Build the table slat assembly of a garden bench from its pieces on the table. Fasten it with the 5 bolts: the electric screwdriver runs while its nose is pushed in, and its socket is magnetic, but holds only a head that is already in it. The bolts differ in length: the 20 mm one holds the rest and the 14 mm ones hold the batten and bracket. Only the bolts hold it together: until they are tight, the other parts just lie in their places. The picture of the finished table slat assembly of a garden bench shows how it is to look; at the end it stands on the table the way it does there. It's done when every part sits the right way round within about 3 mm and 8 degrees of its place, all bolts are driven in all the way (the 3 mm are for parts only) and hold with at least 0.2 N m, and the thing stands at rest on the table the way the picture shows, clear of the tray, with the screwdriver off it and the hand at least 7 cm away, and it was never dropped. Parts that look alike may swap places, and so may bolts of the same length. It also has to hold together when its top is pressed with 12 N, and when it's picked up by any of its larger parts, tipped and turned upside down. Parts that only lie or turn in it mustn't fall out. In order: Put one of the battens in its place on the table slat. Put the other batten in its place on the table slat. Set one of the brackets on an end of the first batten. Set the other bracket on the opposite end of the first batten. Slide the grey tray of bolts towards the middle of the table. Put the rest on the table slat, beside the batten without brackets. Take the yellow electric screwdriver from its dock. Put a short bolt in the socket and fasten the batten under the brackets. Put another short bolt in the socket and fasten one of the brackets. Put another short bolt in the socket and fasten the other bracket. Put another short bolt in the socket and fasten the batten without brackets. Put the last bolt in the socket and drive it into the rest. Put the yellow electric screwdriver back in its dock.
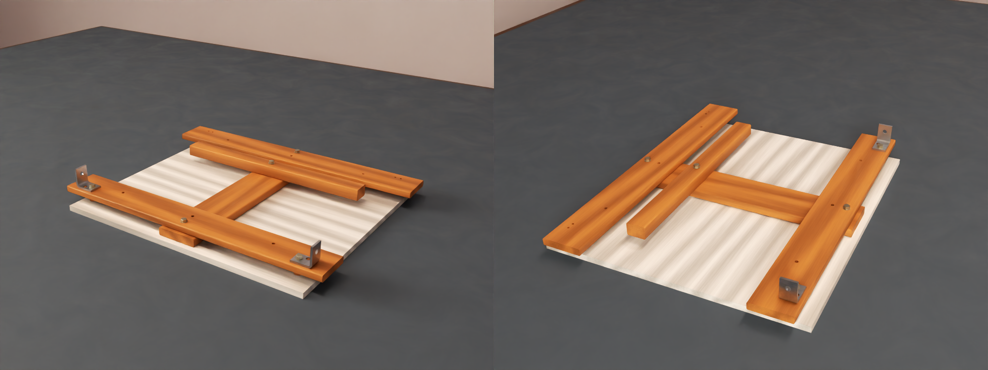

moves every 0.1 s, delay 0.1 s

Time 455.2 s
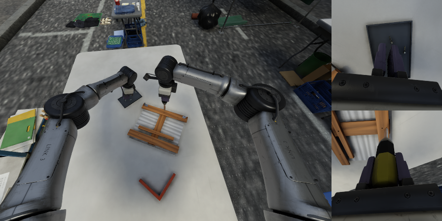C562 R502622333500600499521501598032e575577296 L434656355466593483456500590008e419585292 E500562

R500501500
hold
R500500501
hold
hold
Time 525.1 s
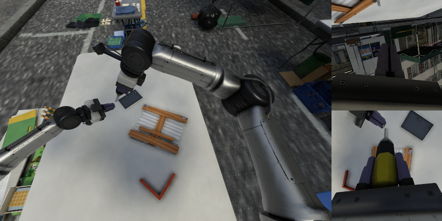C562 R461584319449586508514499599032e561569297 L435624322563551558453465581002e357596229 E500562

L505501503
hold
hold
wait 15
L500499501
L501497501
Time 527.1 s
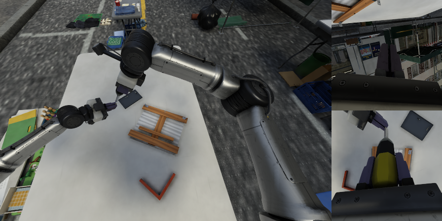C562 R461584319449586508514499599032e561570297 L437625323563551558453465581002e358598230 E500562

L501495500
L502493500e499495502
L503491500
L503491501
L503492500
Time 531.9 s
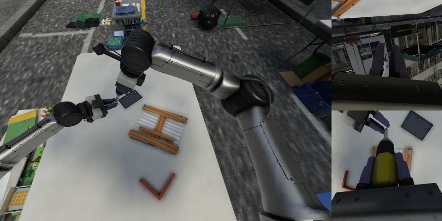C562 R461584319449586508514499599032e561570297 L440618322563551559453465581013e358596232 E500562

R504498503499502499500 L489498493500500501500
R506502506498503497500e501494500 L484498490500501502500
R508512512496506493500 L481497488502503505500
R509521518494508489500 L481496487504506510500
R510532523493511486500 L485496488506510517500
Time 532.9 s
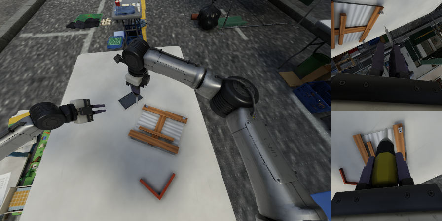C562 R469606335482598503541505591032e550571297 L428615313552568553495441581013e353585224 E500562

R507532517498508490500 L494494492506522528500
R504526511499505493500 L494494492505523527500
R502517506 L494495492504525526500
R500510502500501499500 L494495492503526526500
L494495492501526526500
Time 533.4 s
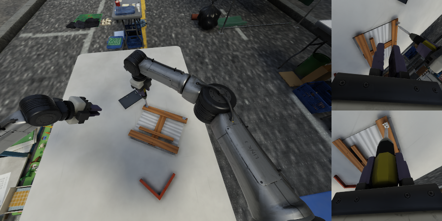C562 R472622342500600500553501585032e538576294 L424613308533584544555445563013e354584228 E500562

R500501501 L494494493500526525500
L494494493499527524500
L494494492497527523500
L495494492496525520500
L495495494496522517500
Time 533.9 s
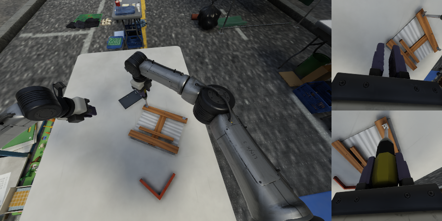C562 R472624343500600500553501585032e538577294 L421610304512594532595480526013e356584236 E500562

L496496496497516512500
L498498497498510508500
L499499498499505504500
hold
hold
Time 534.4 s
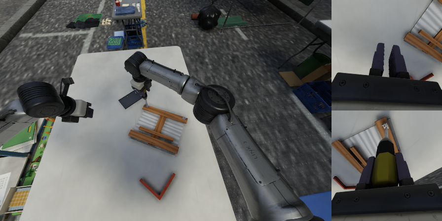C562 R472624343500600500553501585032e538577294 L419608302500597526600500500013e358583240 E500562

hold
hold
hold
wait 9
R500499500
R500500500
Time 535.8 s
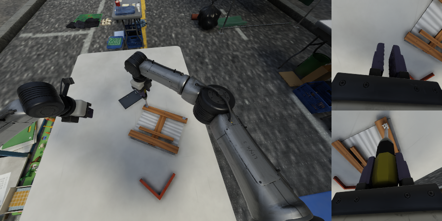C562 R472624343499600500553501585032e538577294 L419608302500597526600500500013e358583240 E500562

R500501500
hold
hold
hold
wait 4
R500500501
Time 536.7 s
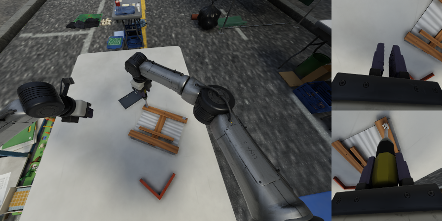C562 R472624342499600500553501585032e538577294 L419608302500597526600500500013e358583240 E500562

hold
R500501500
R500502500
R500503500
R500502500
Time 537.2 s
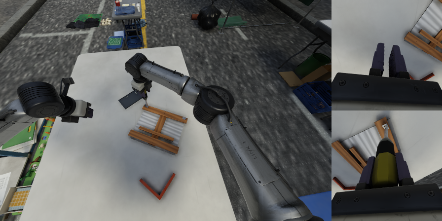C562 R472625343499600500553501585032e538578294 L419608302500597526600500500013e358583240 E500562

R500501500
hold
hold
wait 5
R500499501
R500501501
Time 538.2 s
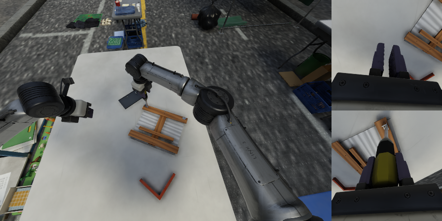C562 R472626342499600500553501585032e538578294 L419608302500597526600500500013e358583240 E500562

R500502500
R500503500
R500502500e500498501
hold
R500502500
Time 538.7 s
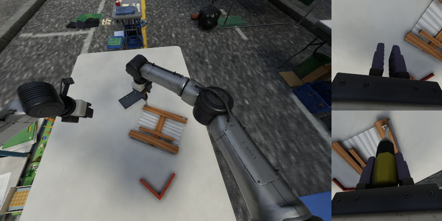C562 R472627343499600499553501585032e538578294 L419608302500597526600500500013e358583240 E500562

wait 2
R500502500
hold
R500503500 L500500500
hold
R500503500
R500503500
R500504500
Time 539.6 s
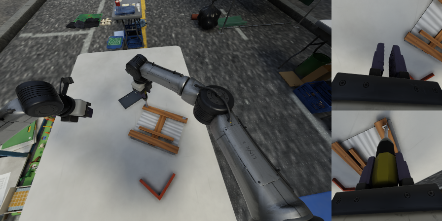C562 R472627343499600499553501585032e538578294 L419608302500597526600500500013e358583240 E500562

hold
hold
hold
hold
hold
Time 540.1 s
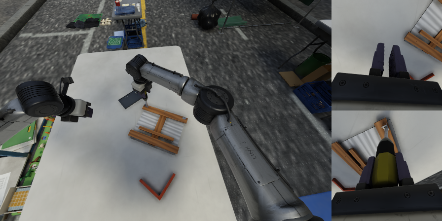C562 R472627343499600499553501585032e538578294 L419608302500597526600500500013e358583240 E500562

R500504500
hold
hold
hold
hold
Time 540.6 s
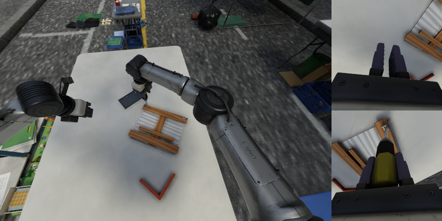C562 R472627343499600499553501585032e538578294 L419607302500597526600500500013e358583240 E500562

hold
hold
hold
R500504500
hold
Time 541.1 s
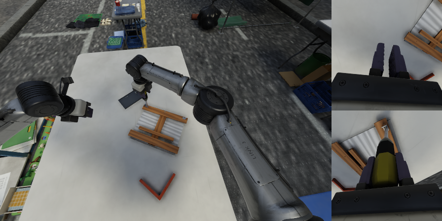C562 R472627343499600499553501585032e538578294 L419607302500597526600500500013e358583240 E500562

hold
hold
hold
hold
hold
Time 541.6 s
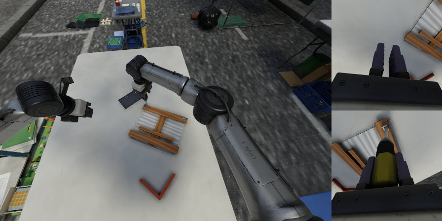C562 R472627343499600499553501585032e538578294 L419607302500597526600500500013e358583240 E500562

R500504500
hold
hold
hold
hold
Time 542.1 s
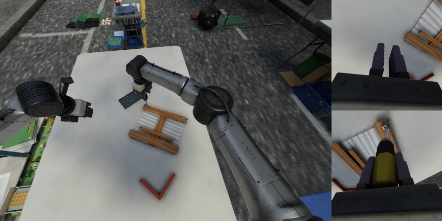C562 R472628343499600499553501585032e538578294 L419607302500597526600500500013e358583240 E500562

hold
hold
hold
hold
R500504500
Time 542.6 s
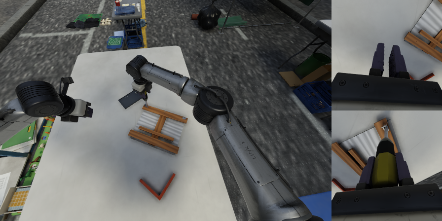C562 R472628343499600499553501585032e538578294 L419607302500597526600500500013e358583240 E500562

hold
hold
hold
hold
hold
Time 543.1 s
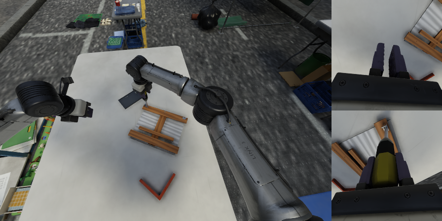C562 R472628343499600499553501585032e538578294 L419607302500597526600500500013e358583240 E500562

R500504500
hold
hold
hold
hold
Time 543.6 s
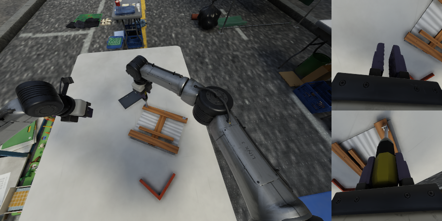C562 R472628343499600499553501585032e538578294 L419607302500597526600500500013e358583240 E500562

hold
hold
R500504500
hold
hold
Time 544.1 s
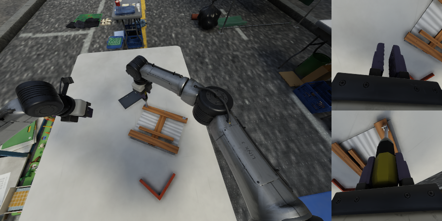C562 R472628343499600499553501585032e538579294 L419607302500597526600500500013e358583240 E500562

hold
hold
hold
hold
hold
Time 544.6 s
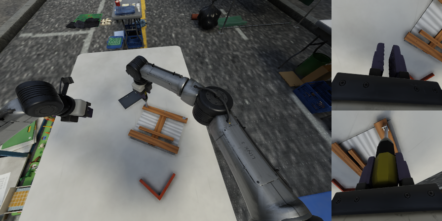C562 R472628343499600499553501585032e538579294 L419607302500597526600500500013e358583240 E500562

hold
hold
hold
hold
hold
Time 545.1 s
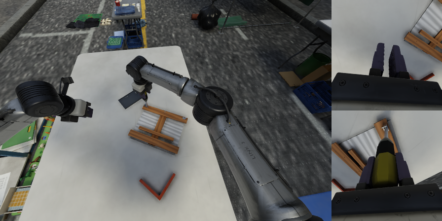C562 R472628343499600499553501585032e538579294 L419607302500597526600500500013e358583240 E500562

hold
R500502500501500500500
R500500499
R499500495505500499500
R498501490509500498500
R497502485513500497500
R497502482515500497500
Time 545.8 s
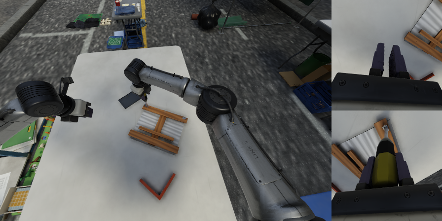C562 R472628340502600508553492585032e541578295 L419607302500597526600500500013e358583240 E500562

R496503481516500497500
R496504482515500497500e506493502
R497500486511500498500 Le499496500
R498494493506500499500
R499490497
